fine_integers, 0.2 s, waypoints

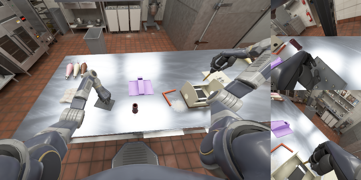R 507 -533 312, 1 7 -100, 95 31 2, 27, tips 15 28 124, 23 70 125, 6 70 124, -10 43 56, -22 42 51. L 470 211 30, -15 10 -98, 62 78 -2, 3, tips 18 -34 106, 18 -60 108, 6 -44 74, -10 -40 66, -21 -39 60. Base. Camera 108 -7 673, 59 -4 -81, -7 -100 0
50652,-53340,31240,-18258,-25128,-867,2721,1550,2778,12355,2302,7022,12520,580,6976,12420,-1016,4301,5593,-2156,4165,5092,47018,21125,2970,-9812,-27965,-630,343,1759,-3362,10611,1840,-6004,10769,636,-4405,7373,-1012,-3984,6604,-2138,-3908,5958,0,0,0

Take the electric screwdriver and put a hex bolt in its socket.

48973,-57576,31390,-18051,-25274,-858,1231,1831,5586,11344,2108,5282,11978,569,5767,11968,-1029,4328,5584,-2115,4162,5087,46996,21136,2976,-9795,-27969,-632,323,1764,-3362,10612,1808,-5928,10765,631,-4418,7306,-1010,-4053,6518,-2116,-3913,5927,-1,-2,0
